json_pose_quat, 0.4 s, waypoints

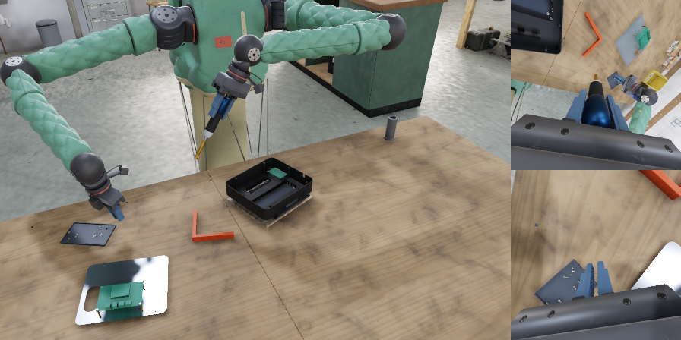R 631 -586 84, -8 21 -98, 84 54 5, 8. L 621 -234 355, 0 -53 -85, 34 -80 49, 34. Camera 1693 -549 913, -76 31 -57, 39 92 -2
{"right": {"position": [0.631, -0.586, 0.084], "rotation": [0.084, -0.476, -0.872, -0.072], "gripper": 0.008}, "left": {"position": [0.621, -0.234, 0.355], "rotation": [0.269, 0.948, 0.166, -0.047], "gripper": 0.034}}

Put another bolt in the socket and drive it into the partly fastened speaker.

{"right": {"position": [0.613, -0.668, 0.065], "rotation": [0.010, -0.461, -0.887, -0.012], "gripper": 0.009}, "left": {"position": [0.621, -0.234, 0.356], "rotation": [0.270, 0.947, 0.165, -0.046], "gripper": 0.000}}
